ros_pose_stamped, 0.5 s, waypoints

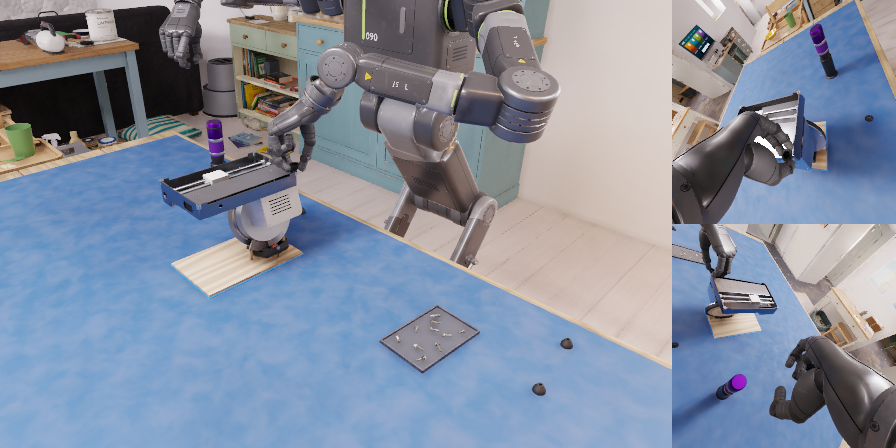R 400 -302 324, 0 1 -100, 82 58 0, 19, tips 17 23 107, 17 70 108, 6 44 74, -10 40 66, -21 39 60. L 425 80 208, -2 2 -100, -50 87 3, 11, tips 15 -32 124, 24 -59 125, 6 -57 126, -10 -43 57, -22 -41 52. Base. Camera 1058 834 621, -62 -62 -49, -71 70 0
right_pose: {position: {x: 0.3998, y: -0.3017, z: 0.3242}, orientation: {x: -0.460, y: -0.888, z: -0.002, w: 0.003}}
right_gripper: {position: 0.0186}
right_thumb: {thumb_x: 0.0172, thumb_y: 0.0234, thumb_z: 0.1066}
right_index: {index_x: 0.0168, index_y: 0.0704, index_z: 0.1078}
right_middle: {middle_x: 0.0061, middle_y: 0.0435, middle_z: 0.0740}
right_ring: {ring_x: -0.0099, ring_y: 0.0403, ring_z: 0.0657}
right_little: {little_x: -0.0214, little_y: 0.0391, little_z: 0.0597}
left_pose: {position: {x: 0.4252, y: 0.0801, z: 0.2084}, orientation: {x: 0.258, y: -0.966, z: -0.014, w: 0.004}}
left_gripper: {position: 0.0114}
left_thumb: {thumb_x: 0.0145, thumb_y: -0.0317, thumb_z: 0.1241}
left_index: {index_x: 0.0239, index_y: -0.0587, index_z: 0.1249}
left_middle: {middle_x: 0.0059, middle_y: -0.0573, middle_z: 0.1255}
left_ring: {ring_x: -0.0104, ring_y: -0.0427, ring_z: 0.0565}
left_little: {little_x: -0.0217, little_y: -0.0414, little_z: 0.0517}
base: {forward: 0.0000, left: 0.0000, turn_left: 0.000}

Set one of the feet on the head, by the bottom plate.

right_pose: {position: {x: 0.3995, y: -0.3017, z: 0.3243}, orientation: {x: -0.460, y: -0.888, z: -0.002, w: 0.003}}
right_gripper: {position: 0.0191}
right_thumb: {thumb_x: 0.0171, thumb_y: 0.0232, thumb_z: 0.1066}
right_index: {index_x: 0.0165, index_y: 0.0705, index_z: 0.1077}
right_middle: {middle_x: 0.0062, middle_y: 0.0436, middle_z: 0.0738}
right_ring: {ring_x: -0.0099, ring_y: 0.0405, ring_z: 0.0657}
right_little: {little_x: -0.0213, little_y: 0.0394, little_z: 0.0590}
left_pose: {position: {x: 0.4258, y: 0.0805, z: 0.2053}, orientation: {x: 0.258, y: -0.966, z: -0.014, w: 0.004}}
left_gripper: {position: 0.0000}
left_thumb: {thumb_x: 0.0146, thumb_y: -0.0405, thumb_z: 0.1214}
left_index: {index_x: 0.0237, index_y: -0.0564, index_z: 0.1243}
left_middle: {middle_x: 0.0059, middle_y: -0.0518, middle_z: 0.1227}
left_ring: {ring_x: -0.0106, ring_y: -0.0424, ring_z: 0.0567}
left_little: {little_x: -0.0213, little_y: -0.0413, little_z: 0.0517}
base: {forward: 0.0000, left: -0.0002, turn_left: 0.000}
